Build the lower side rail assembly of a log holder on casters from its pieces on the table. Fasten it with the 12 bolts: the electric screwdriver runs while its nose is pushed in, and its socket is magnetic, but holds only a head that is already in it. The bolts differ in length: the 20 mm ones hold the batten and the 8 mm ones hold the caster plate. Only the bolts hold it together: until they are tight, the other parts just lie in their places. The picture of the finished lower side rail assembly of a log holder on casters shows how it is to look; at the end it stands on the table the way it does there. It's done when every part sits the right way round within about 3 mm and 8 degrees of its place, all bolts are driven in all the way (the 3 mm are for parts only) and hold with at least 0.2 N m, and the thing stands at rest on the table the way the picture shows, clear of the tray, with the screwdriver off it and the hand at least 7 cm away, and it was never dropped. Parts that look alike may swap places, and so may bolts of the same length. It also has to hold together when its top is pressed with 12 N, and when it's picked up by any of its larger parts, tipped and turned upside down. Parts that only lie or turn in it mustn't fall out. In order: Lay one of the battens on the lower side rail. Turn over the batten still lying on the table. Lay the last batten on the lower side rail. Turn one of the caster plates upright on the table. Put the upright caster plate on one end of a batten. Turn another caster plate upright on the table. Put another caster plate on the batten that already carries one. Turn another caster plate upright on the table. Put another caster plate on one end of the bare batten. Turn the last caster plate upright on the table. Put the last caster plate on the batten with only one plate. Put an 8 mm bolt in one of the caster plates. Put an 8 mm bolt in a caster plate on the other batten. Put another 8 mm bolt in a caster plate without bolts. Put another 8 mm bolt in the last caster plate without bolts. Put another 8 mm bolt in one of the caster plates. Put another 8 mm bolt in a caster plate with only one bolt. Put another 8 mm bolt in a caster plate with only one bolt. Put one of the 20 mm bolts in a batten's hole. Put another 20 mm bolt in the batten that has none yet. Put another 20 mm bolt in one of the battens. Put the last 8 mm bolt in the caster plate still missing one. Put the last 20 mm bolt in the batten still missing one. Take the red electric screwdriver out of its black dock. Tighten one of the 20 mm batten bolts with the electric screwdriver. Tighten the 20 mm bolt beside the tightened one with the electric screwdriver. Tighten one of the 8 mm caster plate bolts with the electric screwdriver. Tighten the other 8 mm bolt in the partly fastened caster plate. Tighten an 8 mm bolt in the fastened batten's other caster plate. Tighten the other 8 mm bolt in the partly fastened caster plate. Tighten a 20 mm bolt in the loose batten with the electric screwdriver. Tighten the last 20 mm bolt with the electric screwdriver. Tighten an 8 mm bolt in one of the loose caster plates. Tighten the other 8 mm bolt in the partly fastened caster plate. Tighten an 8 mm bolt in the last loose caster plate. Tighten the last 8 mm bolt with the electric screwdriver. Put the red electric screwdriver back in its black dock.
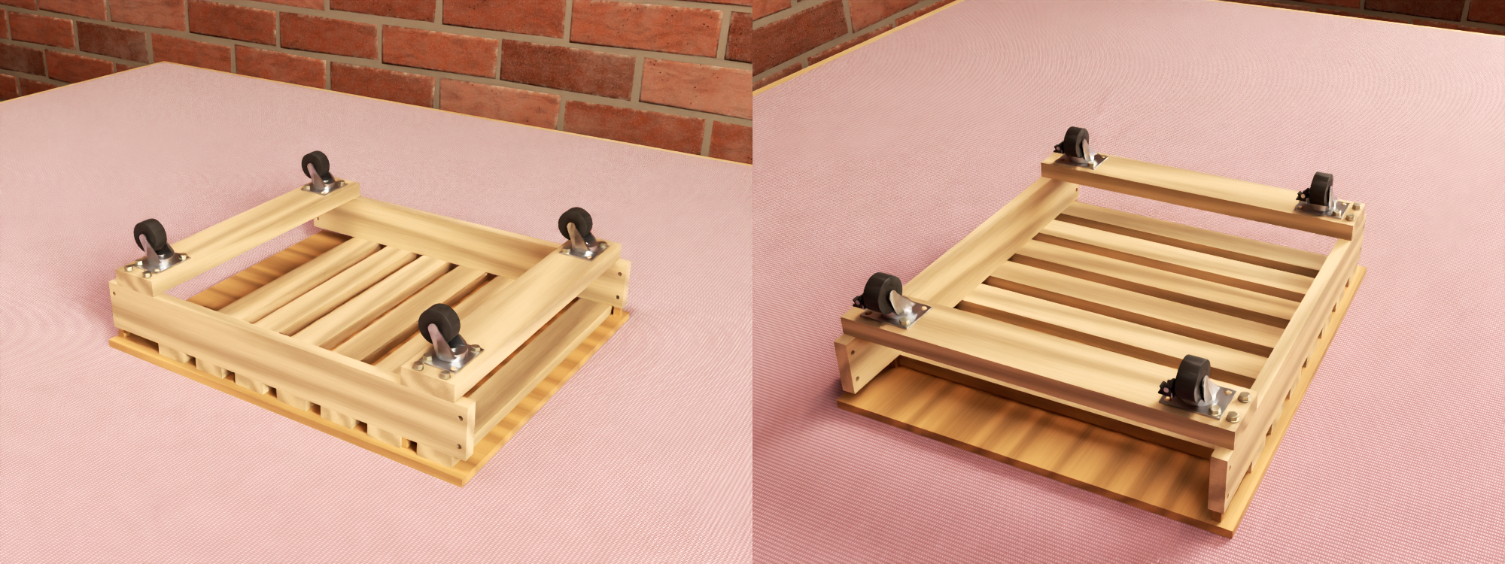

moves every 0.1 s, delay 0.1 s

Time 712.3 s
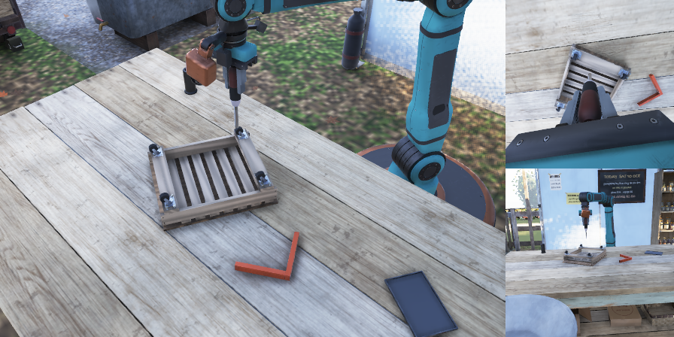C543 R491654485500600501576501435030

R527507444499515500500
R526512446499514500500
R524517449499514500500
R521519457499513500500
R517520467499512500500
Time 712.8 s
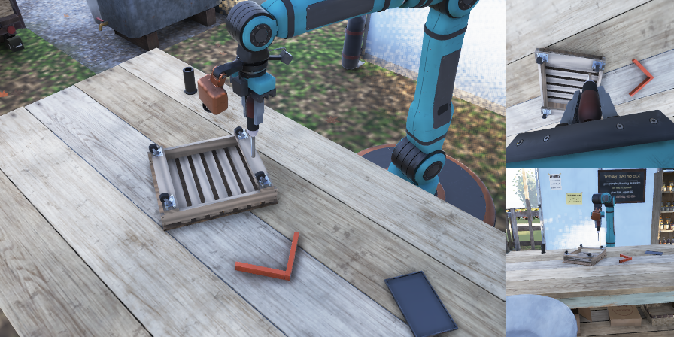C543 R502660461500600500559500419030

R512518478500509500500
R508516486500507500500
R505513492
R503510497
R502506500
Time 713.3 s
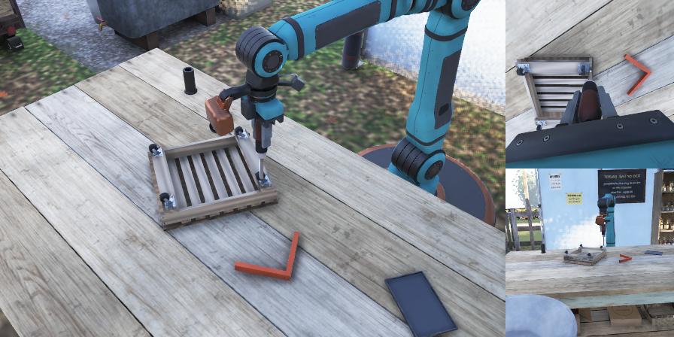C543 R506668454500600500551500414030

R501504500
R501502500
R501502500
hold
hold
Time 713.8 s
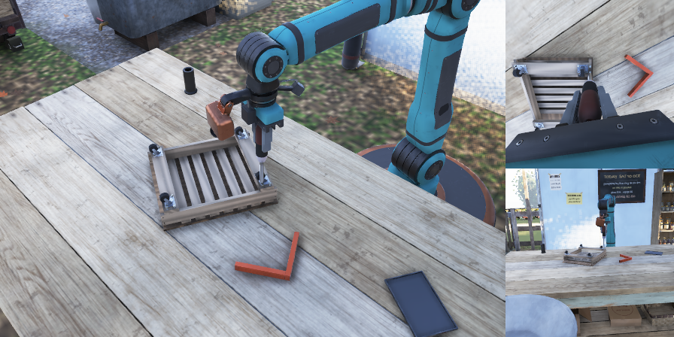C543 R506670454500600500551500414030

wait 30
R502499500
R502501500
R503502500
hold
R503500500
R502500500
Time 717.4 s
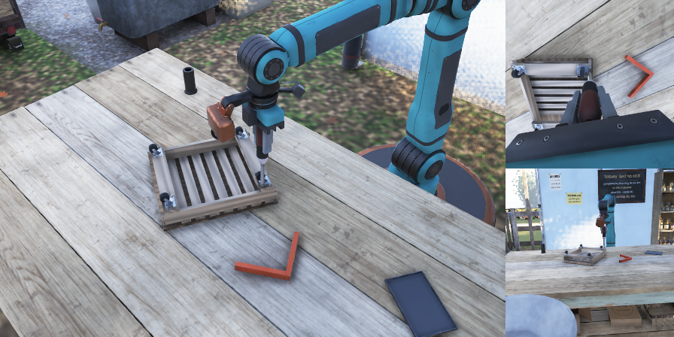C543 R506671454500600500551500414030

R502501500
hold
R501500501
R501500501
R501500500
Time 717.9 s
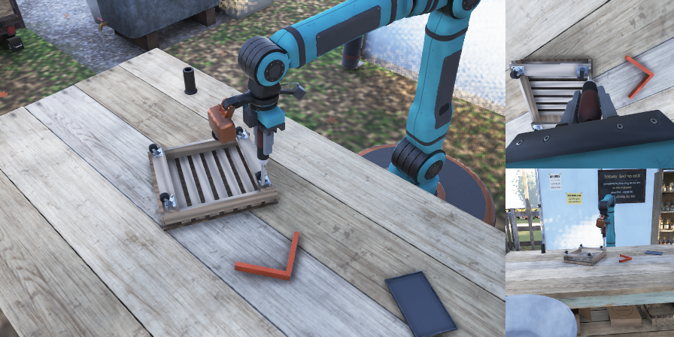C543 R507672454500600500551500414030

R501500500
hold
hold
hold
hold
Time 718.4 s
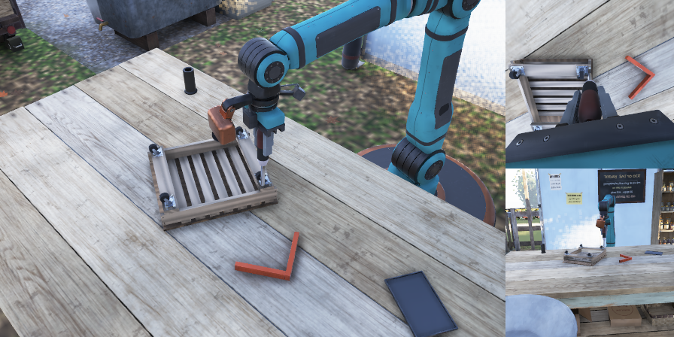C543 R506673454500600500551500414030

hold
hold
hold
hold
hold
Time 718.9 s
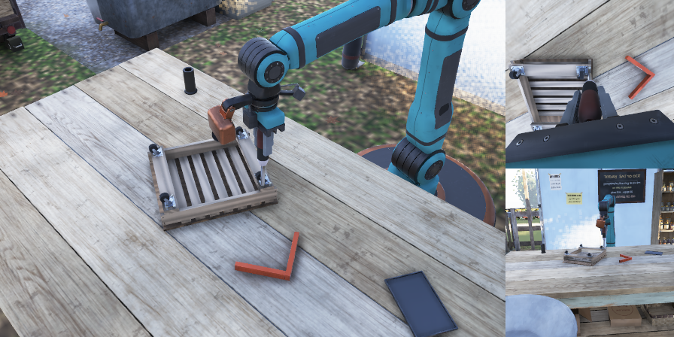C543 R506673454500600500551500414030

hold
hold
hold
R501500500
R501502500
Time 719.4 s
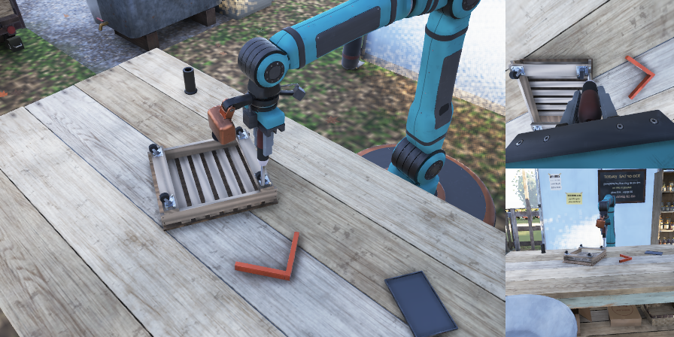C543 R506673454500600500551500414030

R501504500
R501505500
hold
hold
hold
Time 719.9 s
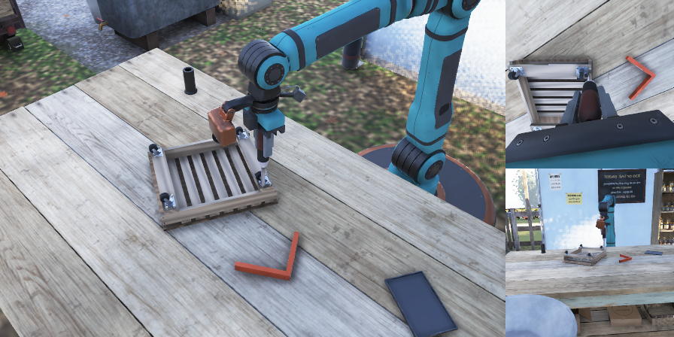C543 R507674454500600501551500414030

R501503500
hold
hold
R501503500
hold
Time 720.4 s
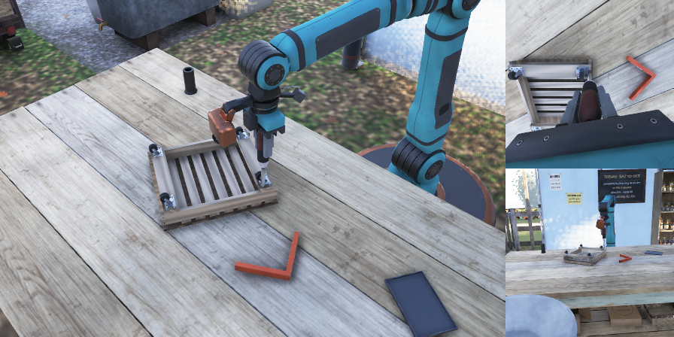C543 R507674454500600501551500414030

hold
R501503500
R501504500
hold
hold
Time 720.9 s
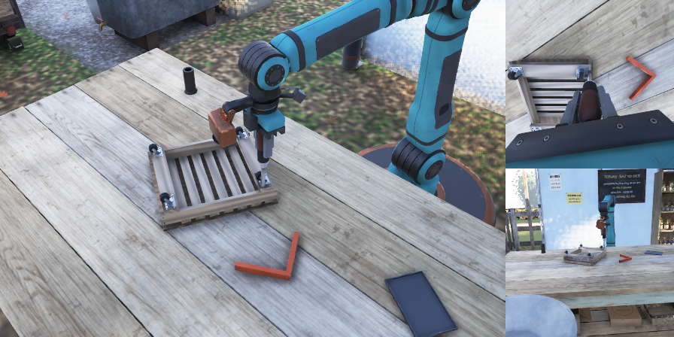C543 R507675454500600501551500414030

hold
hold
hold
hold
hold
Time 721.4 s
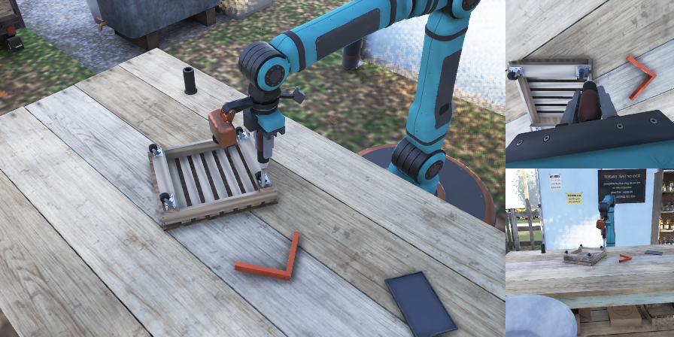C543 R507675454500600501551501414030

hold
hold
hold
hold
hold
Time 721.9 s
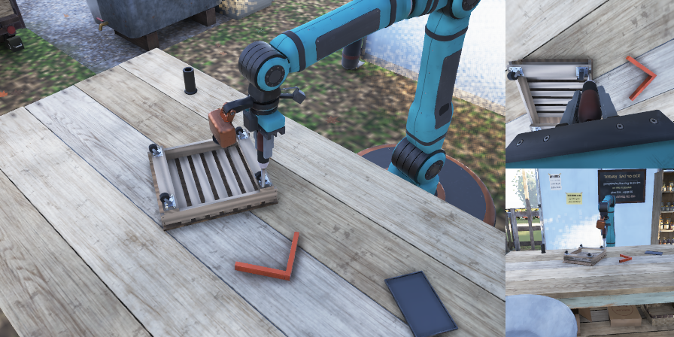C543 R507675454500600501551500414030

hold
hold
hold
R501503500
hold
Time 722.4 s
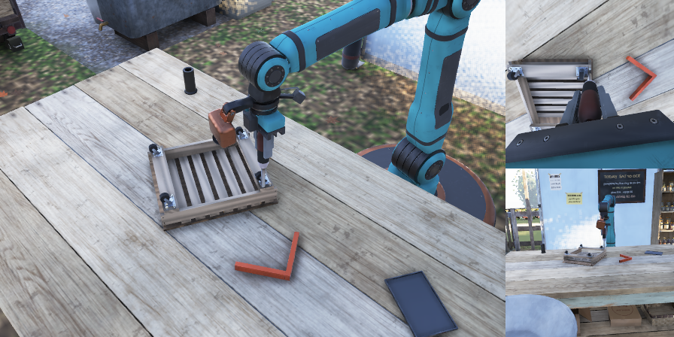C543 R507675454500600501551501414030

hold
R501503500
hold
hold
R501503500
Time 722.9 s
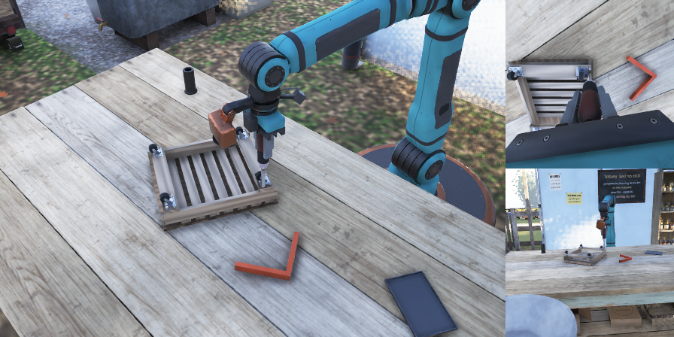C543 R507675454500600501551501414030

hold
hold
R501503500
R501504500
hold
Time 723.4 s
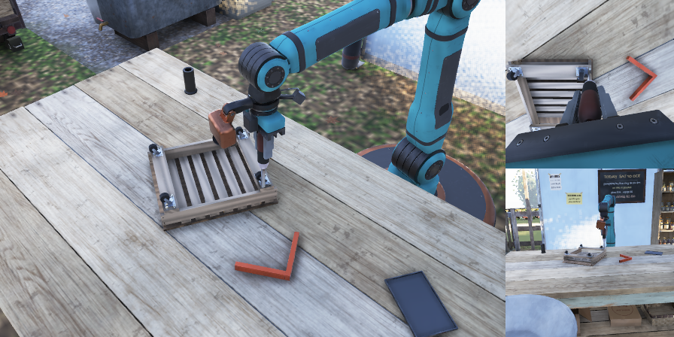C543 R507675454500600501551501414030

hold
hold
hold
hold
R501504500
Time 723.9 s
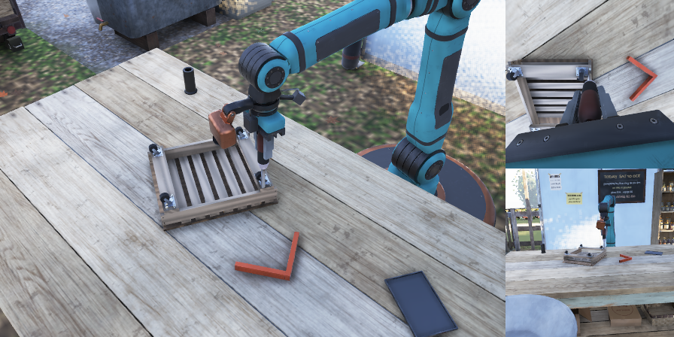C543 R507676454500600501551501414030

hold
hold
hold
hold
hold
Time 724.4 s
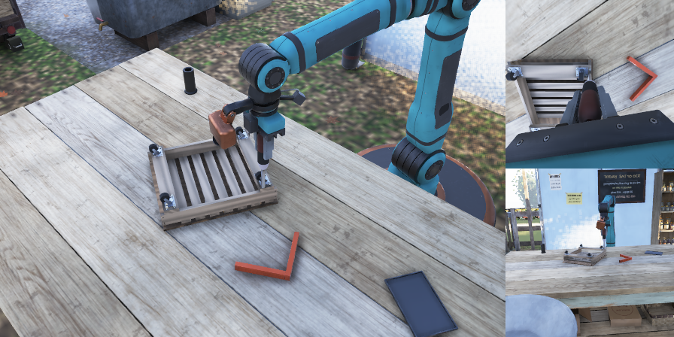C543 R507676454500600501551501414030

R501504500
hold
hold
hold
R500503500
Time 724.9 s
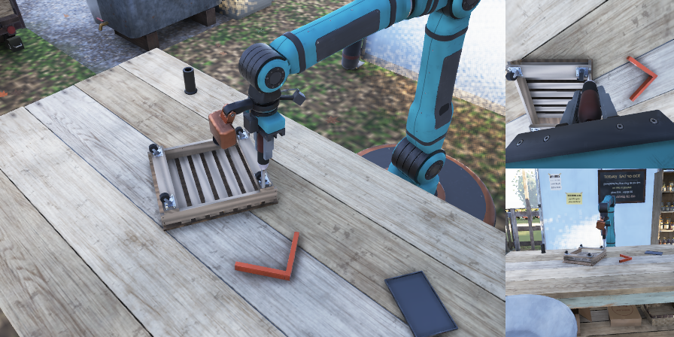C543 R507676454500600501551501414030

hold
hold
R501504500
hold
hold
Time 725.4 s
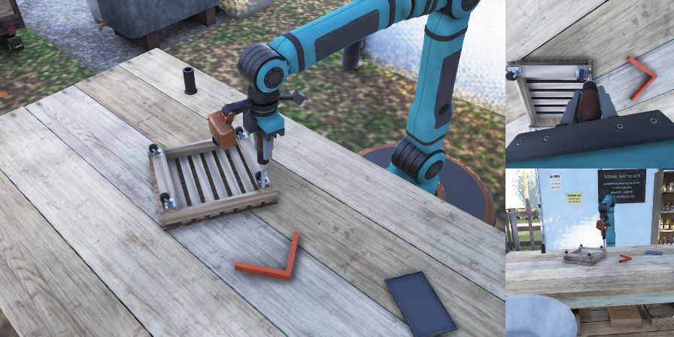C543 R507676454500600501551500414030

R501503500
hold
hold
hold
hold
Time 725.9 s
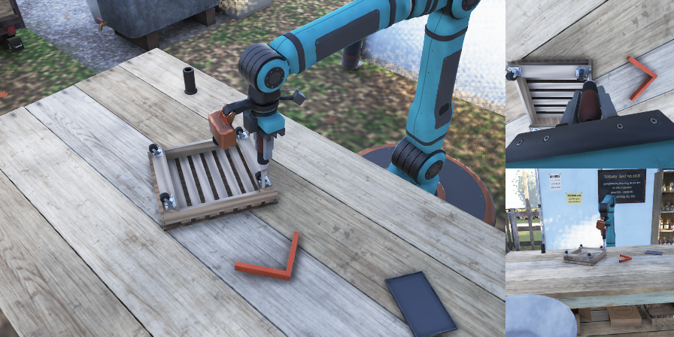C543 R507676454500600501551500414030

hold
hold
hold
hold
hold
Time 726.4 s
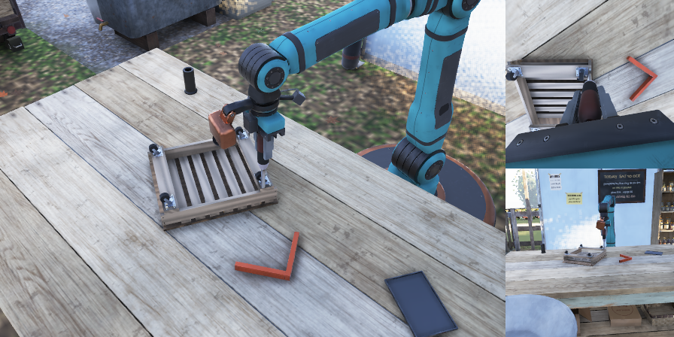C543 R507676454500600501551500414030

hold
hold
hold
hold
hold
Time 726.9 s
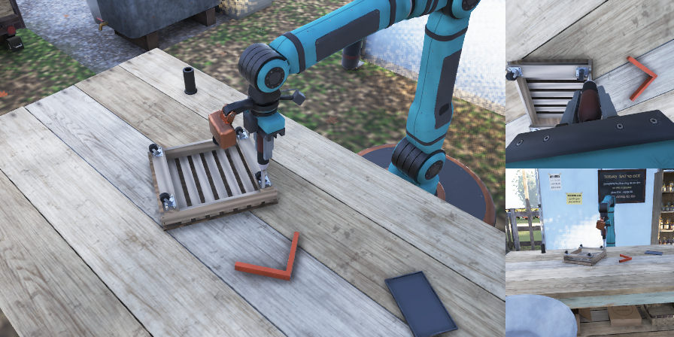C543 R507676454500600501551500414030

hold
hold
hold
hold
hold
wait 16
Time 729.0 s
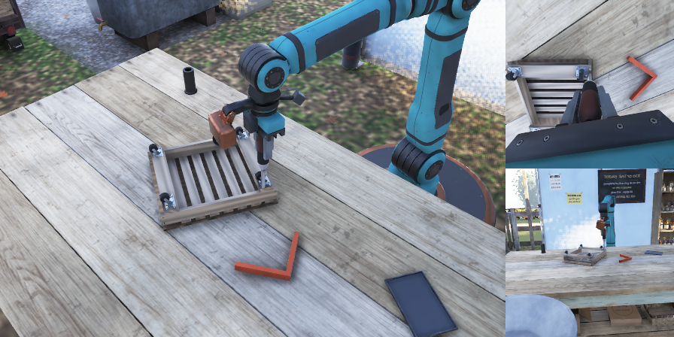C543 R507676454500600501551500414030

hold
hold
hold
hold
hold
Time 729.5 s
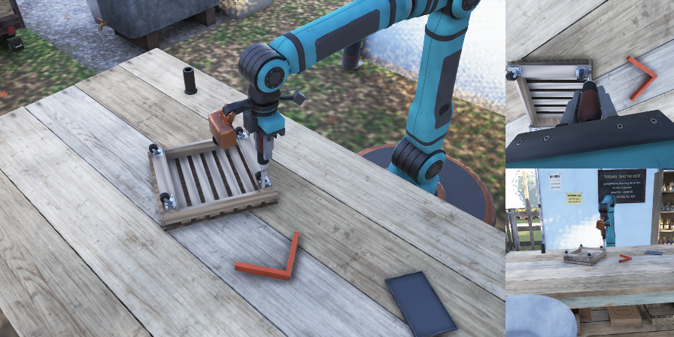C543 R507676454500600501551500414030

hold
hold
hold
hold
hold
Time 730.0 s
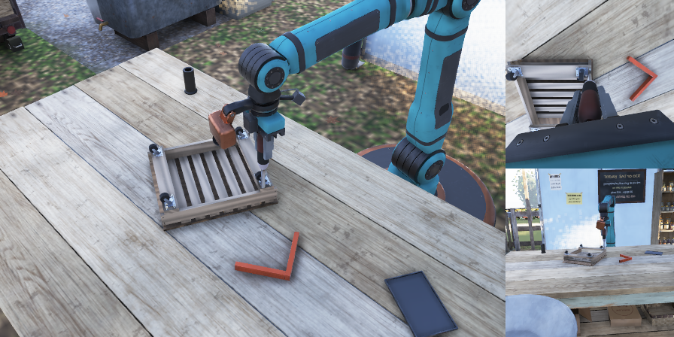C543 R507676454500600501551500414030

hold
hold
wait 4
R501502500
R501499500
R501495500
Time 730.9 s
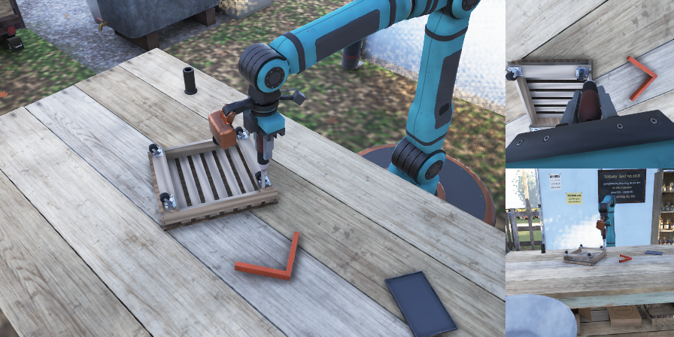C543 R507676454500600501551500414030

R501490500
R501482500
R502473501
R506474503
R511483504
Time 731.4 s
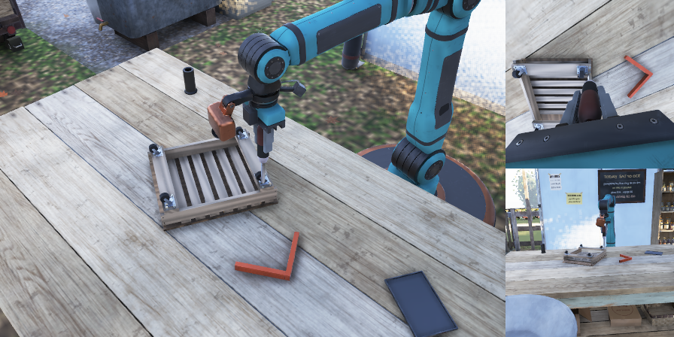C543 R507668454500600500551500414030

R511494504
R509501503
R505506502
R503506500
R502505500
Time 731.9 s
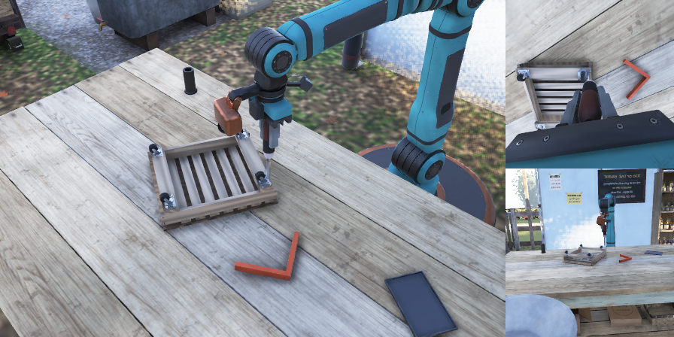C543 R510669455500600500551500414030

R501503500
R501502501
hold
hold
hold
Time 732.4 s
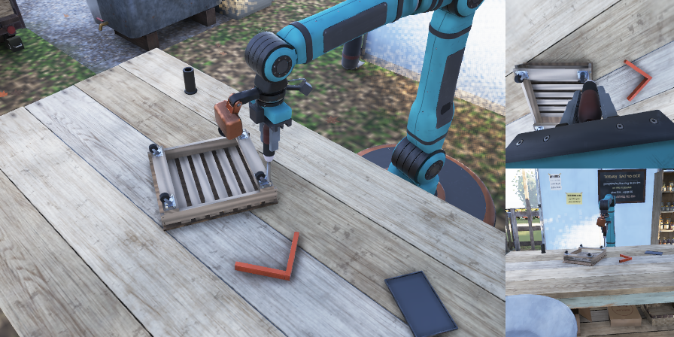C543 R510670455500600500551500414030

hold
R501499500
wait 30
R502499501
R503500501
R503501501
R503501500
